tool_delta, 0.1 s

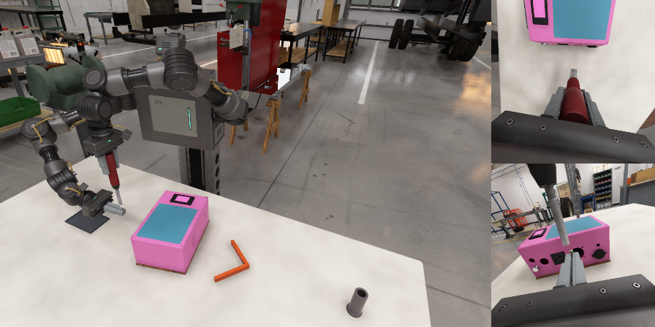R -433 709 774, 96 16 -25, -25 0 -97, 2. L -431 515 776, 1 100 0, -37 1 -93, 35. Base. Camera 838, 2 53 85, 100 -4 0

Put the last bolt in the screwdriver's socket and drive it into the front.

R506499495500500500498 L500502498500500500487 B500500500
